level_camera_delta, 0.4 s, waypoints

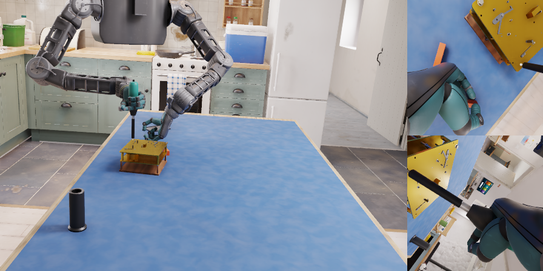R -259 349 1484, -27 9 -96, 96 3 -27, 0, tips 13 33 123, 19 38 121, 6 42 77, -10 38 74. L -223 493 1661, -95 30 10, -26 -92 29, 4, tips 17 -33 107, 18 -61 108, 7 -44 75, -10 -40 66. Base. Camera 567, 2 28 96, 100 -6 0

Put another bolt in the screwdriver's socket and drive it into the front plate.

R500503500501500500500t517537481i505477484m500501495r500502492 L500500500t500500500i500500500m500500500r500499499 B500500500
